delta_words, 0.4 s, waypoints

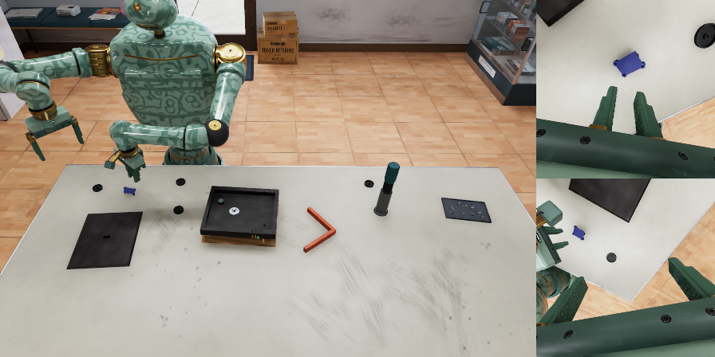R -640 730 933, 0 100 0, -72 0 -70, 110. L -484 925 1016, -10 99 10, -75 -14 65, 24. Base. Camera 991, 0 68 74, 100 0 0

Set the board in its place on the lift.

R up 1 away 1 tipaway 0 L down 10 near 2 tipaway 0 B500500500
